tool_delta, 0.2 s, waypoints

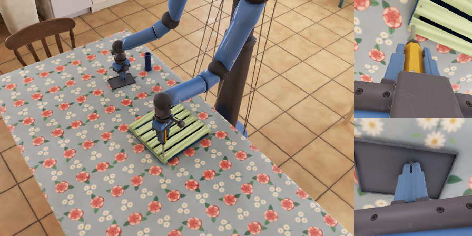R -287 1398 1597, 2 100 -1, 69 0 72, 2. L -32 1225 1005, 0 100 -1, 60 0 80, 29. Base. Camera 1414, 2 74 68, 100 -2 0

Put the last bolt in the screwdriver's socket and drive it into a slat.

R499501485501500499498 L500500502500500500472 B500500500
